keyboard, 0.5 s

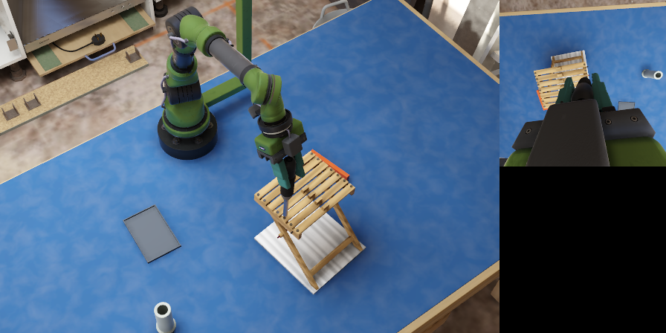R 90 1222 856, 26 92 -29, -73 -1 -68, 32. Camera 1605, 0 81 59, 100 0 0

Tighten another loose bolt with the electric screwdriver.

> a2 f4 s2 x32
